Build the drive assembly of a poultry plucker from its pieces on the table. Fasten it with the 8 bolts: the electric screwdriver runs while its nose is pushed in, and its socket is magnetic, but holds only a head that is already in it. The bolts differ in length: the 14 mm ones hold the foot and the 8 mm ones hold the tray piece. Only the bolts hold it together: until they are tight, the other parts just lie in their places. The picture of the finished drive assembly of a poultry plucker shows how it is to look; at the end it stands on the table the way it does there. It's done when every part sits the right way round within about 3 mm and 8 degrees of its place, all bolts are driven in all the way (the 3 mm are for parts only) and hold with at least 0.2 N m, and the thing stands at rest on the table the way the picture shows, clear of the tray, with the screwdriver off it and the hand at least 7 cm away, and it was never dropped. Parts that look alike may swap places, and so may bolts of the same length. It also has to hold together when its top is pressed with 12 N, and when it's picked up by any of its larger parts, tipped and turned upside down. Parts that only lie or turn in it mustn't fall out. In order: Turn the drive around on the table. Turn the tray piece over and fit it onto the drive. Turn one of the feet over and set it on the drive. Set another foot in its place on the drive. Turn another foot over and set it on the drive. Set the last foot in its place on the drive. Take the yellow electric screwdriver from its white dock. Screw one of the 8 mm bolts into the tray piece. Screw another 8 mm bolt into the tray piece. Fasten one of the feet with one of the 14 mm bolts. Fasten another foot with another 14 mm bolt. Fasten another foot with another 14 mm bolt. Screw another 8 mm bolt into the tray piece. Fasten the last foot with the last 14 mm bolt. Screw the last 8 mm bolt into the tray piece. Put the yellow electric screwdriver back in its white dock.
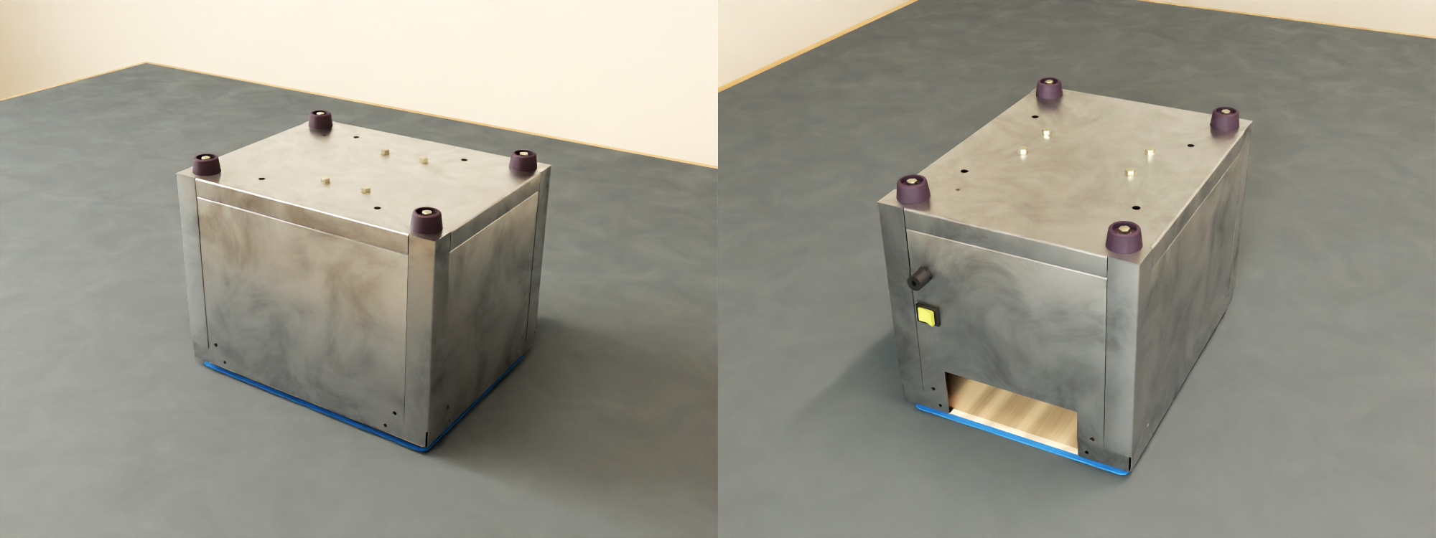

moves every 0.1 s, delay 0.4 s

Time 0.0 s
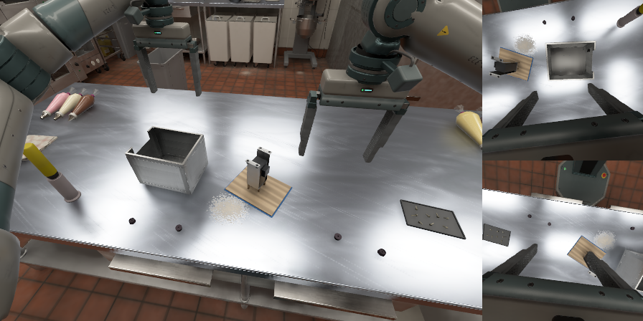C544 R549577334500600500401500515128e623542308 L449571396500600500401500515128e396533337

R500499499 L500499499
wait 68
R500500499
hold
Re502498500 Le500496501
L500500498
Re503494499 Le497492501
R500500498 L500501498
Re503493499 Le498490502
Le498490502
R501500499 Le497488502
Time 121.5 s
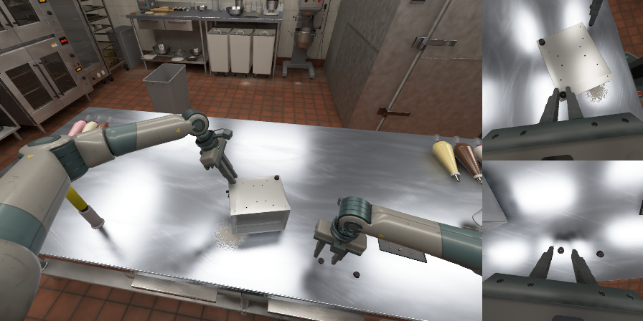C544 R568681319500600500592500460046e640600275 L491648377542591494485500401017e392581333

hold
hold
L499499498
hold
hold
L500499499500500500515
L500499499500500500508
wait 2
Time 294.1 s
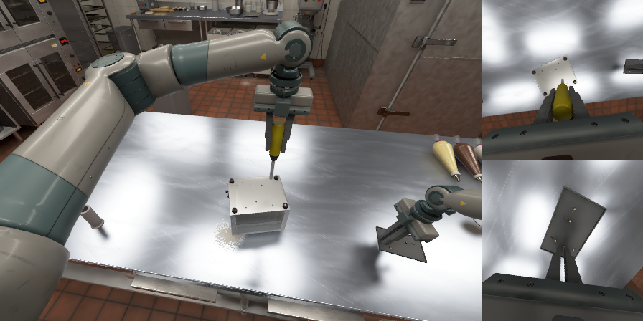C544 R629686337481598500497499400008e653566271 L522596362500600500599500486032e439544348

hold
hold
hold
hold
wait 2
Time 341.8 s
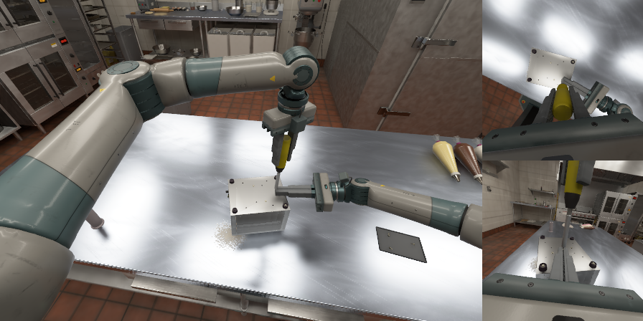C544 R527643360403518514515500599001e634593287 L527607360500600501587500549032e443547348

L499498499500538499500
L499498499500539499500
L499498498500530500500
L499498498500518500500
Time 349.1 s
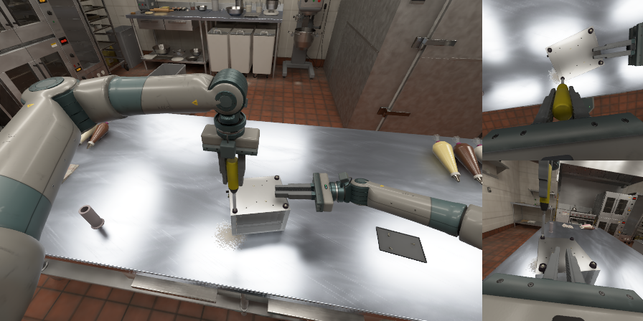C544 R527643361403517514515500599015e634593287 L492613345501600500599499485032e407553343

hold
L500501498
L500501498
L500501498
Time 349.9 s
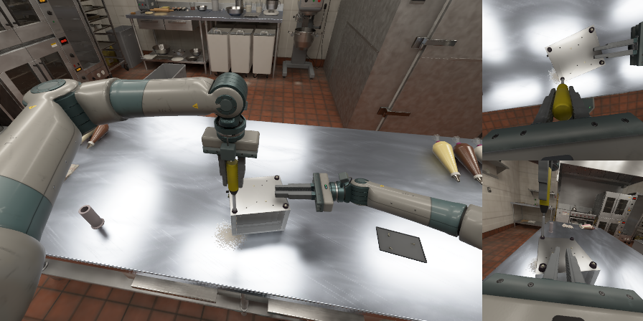C544 R527643361403517514515500599015e634593287 L492615345501600500599499485032e407554343

hold
hold
hold
hold
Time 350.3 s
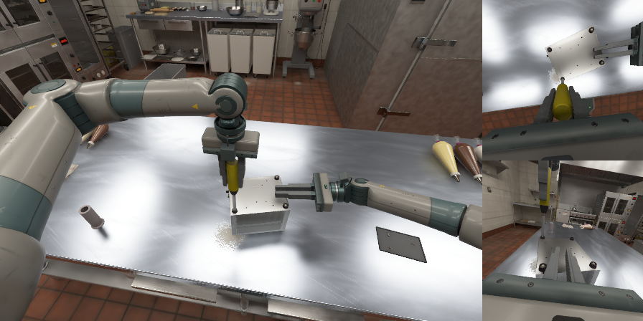C544 R527643361403517514515500599015e634593287 L492615345501600500599499485032e407554343

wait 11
L499500498
L499502498
L499504498
L499506498
L499505499
L499503499
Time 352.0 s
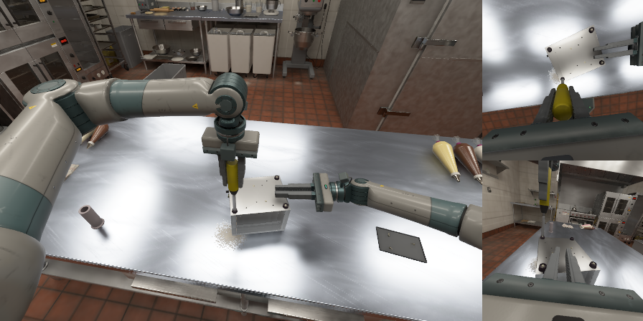C544 R527643361403517514515500599015e634593287 L492615345501600500599499485032e407554343

hold
L499503499
hold
hold
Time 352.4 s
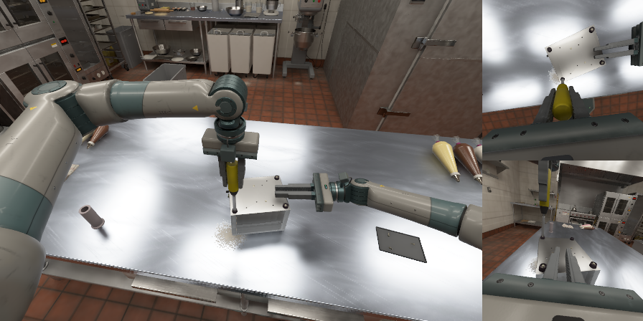C544 R527643361403517514515500599015e634593287 L492616345501600500599499485032e407555343

L499504498
hold
hold
hold
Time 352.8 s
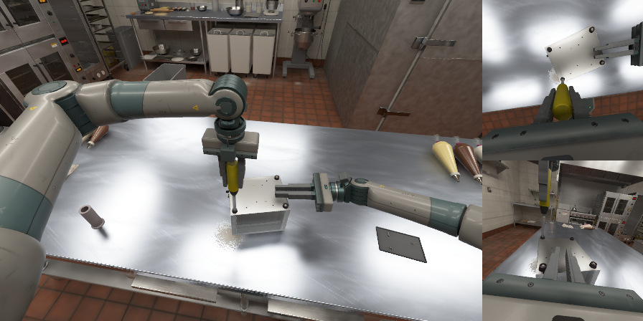C544 R527643361403517514515500599015e634593287 L492616345501600500599499485032e407555343

hold
hold
L499503499
L499504499
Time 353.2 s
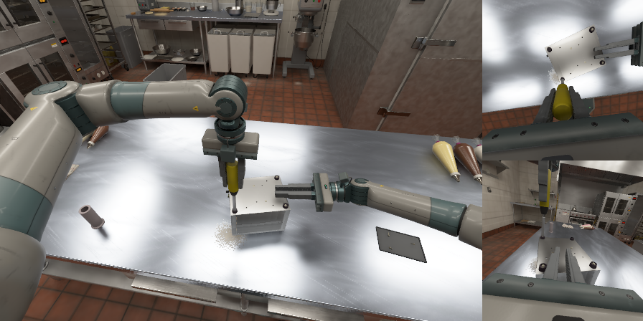C544 R527643361403517514515500599015e634593287 L492616345501600500599499485032e407555343

hold
hold
hold
hold
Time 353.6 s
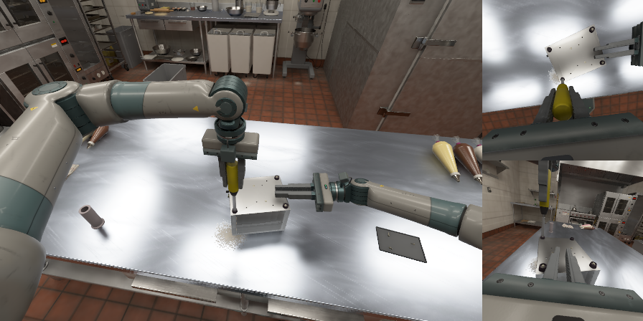C544 R527643361403517514515500599015e634593287 L492616345501600500599499485032e407555343

hold
L499504498
hold
hold
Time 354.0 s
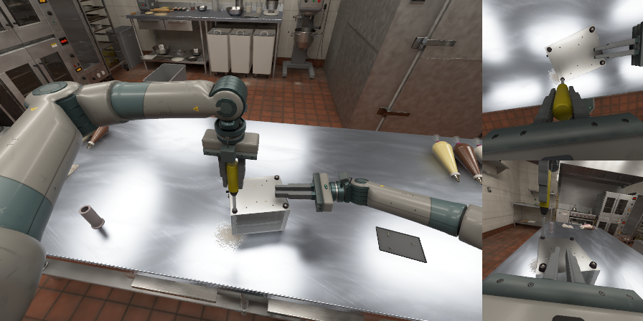C544 R527643361403517514515500599015e634593287 L492616345501600500599499485032e407555343

hold
hold
hold
hold
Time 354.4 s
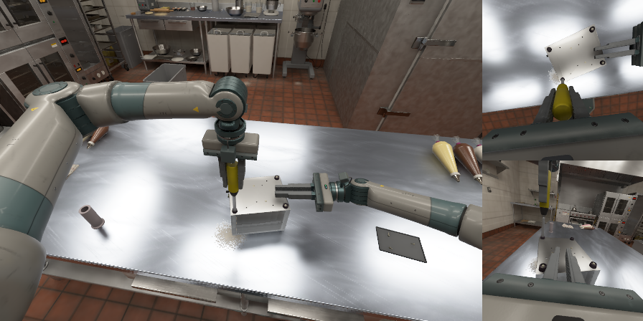C544 R527643361403517514515500599015e634593288 L492617345501600500599499485032e407555343

L499504499
hold
hold
hold
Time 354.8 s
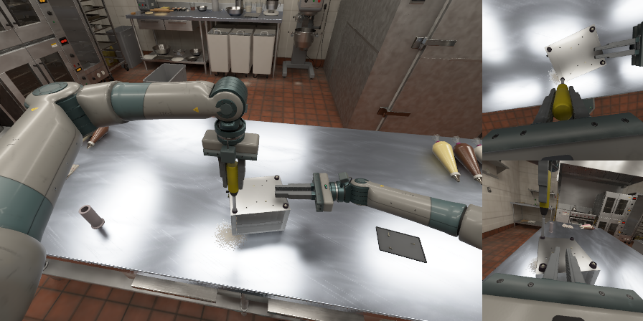C544 R527643361403517514515500599015e634593287 L492617345501600500599499485032e407555343

hold
hold
L499504498
hold
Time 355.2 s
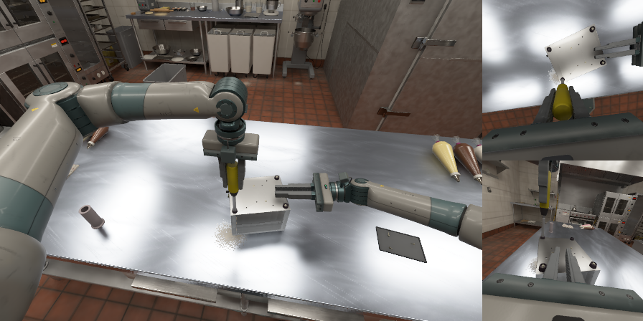C544 R527643361403517514515500599015e634593288 L492617345501600500599499485032e407556343

hold
hold
L499503499500500500500
hold
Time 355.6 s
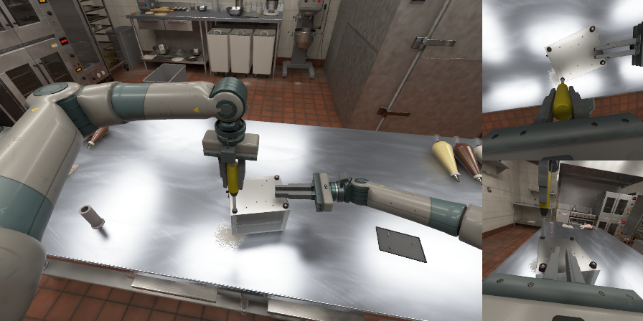C544 R527643361403517514515500599015e634593287 L492617345501600500599499486032e407556343

L499504499
hold
hold
hold
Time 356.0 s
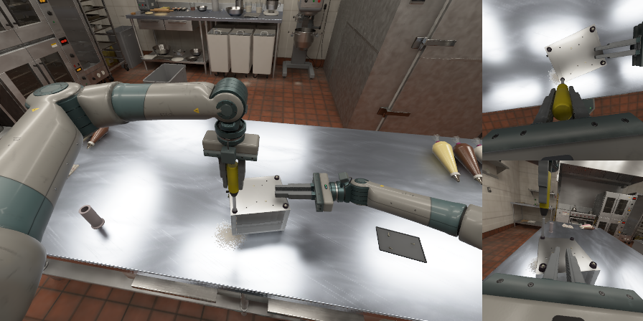C544 R527643361403517514515500599015e634593288 L492617345501600500599499485032e407556343

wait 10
Le508557497
hold
hold
hold
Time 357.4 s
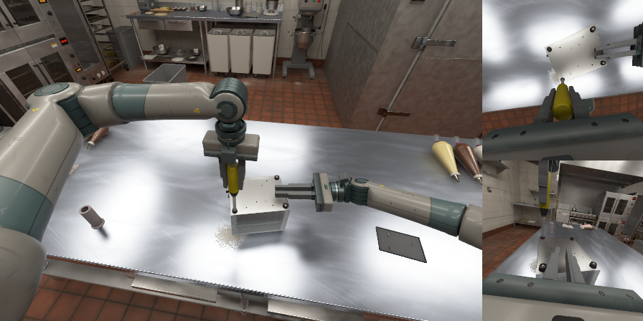C544 R527643361403517514515500599015e634593288 L492617345501600500599499486032e407556343

hold
L499503498
L499500499e500497501
L499497499e499491501
